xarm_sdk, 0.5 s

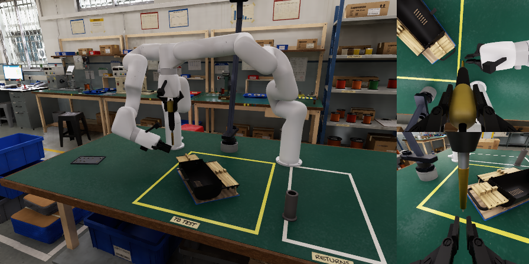R 289 -252 86, -28 86 -42, 95 31 0, 12. L 279 -216 299, -1 0 -100, 8 -100 0, 35. Camera 1280 342 530, -88 -37 -30, -38 92 -2
right.set_servo_cartesian([289.4, -251.7, 86.0, -179.4, -65.1, 107.6])
right.set_gripper_position(115)
left.set_servo_cartesian([279.3, -216.0, 299.4, -179.8, 0.4, 4.6])
left.set_gripper_position(331)

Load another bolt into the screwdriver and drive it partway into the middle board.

right.set_servo_cartesian([319.3, -353.6, 90.4, -179.9, -59.6, 107.9])
right.set_gripper_position(86)
left.set_servo_cartesian([285.5, -126.4, 306.4, -179.9, 0.3, 10.8])
left.set_gripper_position(0)
